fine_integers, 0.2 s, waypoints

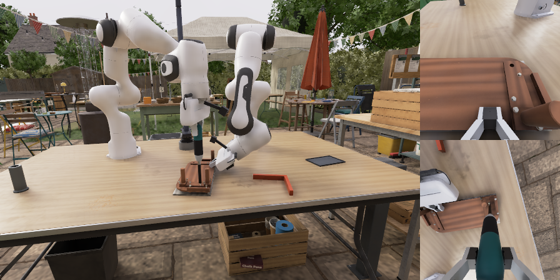R 575 21 228, 0 1 -100, 92 -40 0, 31. L 395 94 34, -21 -83 -52, -97 24 -1, 0. Camera 1301 -38 380, -96 13 -25, 14 99 -3
57465,2062,22777,-26246,-17167,-149,3127,39493,9415,3446,13653,-17575,7691,0

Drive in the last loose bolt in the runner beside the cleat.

57363,2261,22777,-26240,-17163,-129,2158,39317,9425,2855,13714,-17593,7612,7
